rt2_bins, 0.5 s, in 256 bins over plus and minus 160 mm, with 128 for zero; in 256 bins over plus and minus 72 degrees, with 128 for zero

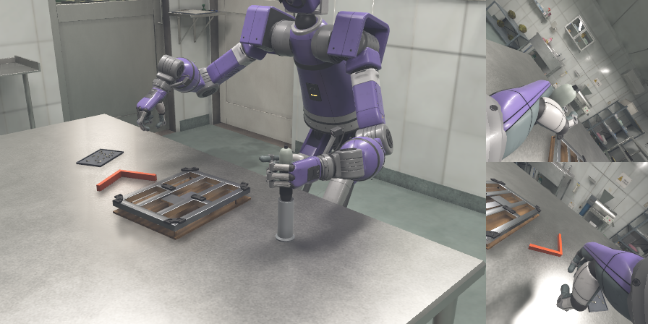R 523 -299 113, 0 0 -100, 100 0 0, 16, tips 17 25 107, 17 68 108, 6 43 74, -10 40 66. L 650 305 184, 46 -89 0, -89 -46 0, 0, tips 30 -45 117, 21 -38 80, 5 -43 88, -11 -43 95. Base. Camera 1525 1085 636, -67 -65 -35, -69 72 -1

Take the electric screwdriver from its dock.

0 128 128 128 128 128 128 212 128 128 128 128 128 128 128 128 128 128 128 128 128 128 128 128 128 128 255 130 124 124 128 125 125 128 126 124 128 127 118 128 128 128
